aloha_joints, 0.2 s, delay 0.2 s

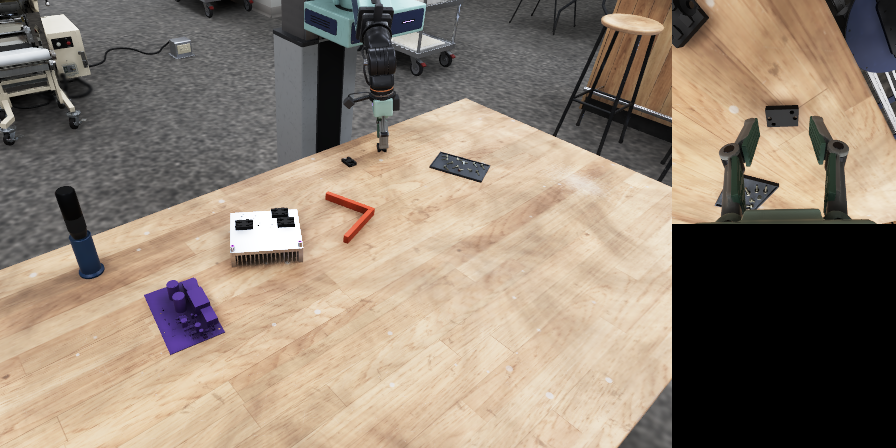R joints 34 71 7 7 7 -71 -89, 437 -230 36, 7 9 -99, -79 61 0, 56. Torso joints 685. Base. Camera 1339 -1187 723, -59 52 -61, 64 77 4
[0.596, 1.238, 0.007, 0.007, 0.128, -1.237, -1.553, 0.58, 0.685, 0.000, 0.000, 0.000]

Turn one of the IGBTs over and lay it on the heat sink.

[0.786, 1.183, 0.014, 0.013, 0.503, -1.281, -1.867, 0.58, 0.685, 0.000, 0.000, 0.000]
